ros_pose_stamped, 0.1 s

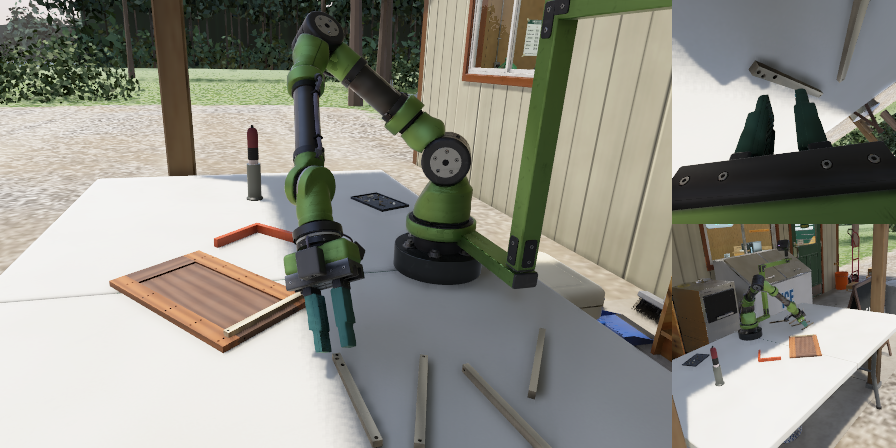R 272 283 45, -3 66 -75, -81 43 41, 25. Camera 393 787 382, -22 -92 -33, -97 22 2
pose: {position: {x: 0.2716, y: 0.2829, z: 0.0447}, orientation: {x: -0.428, y: 0.833, z: 0.319, w: 0.145}}
gripper: {position: 0.0246}

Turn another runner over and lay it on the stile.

pose: {position: {x: 0.2667, y: 0.2764, z: 0.0420}, orientation: {x: -0.556, y: 0.736, z: 0.320, w: 0.217}}
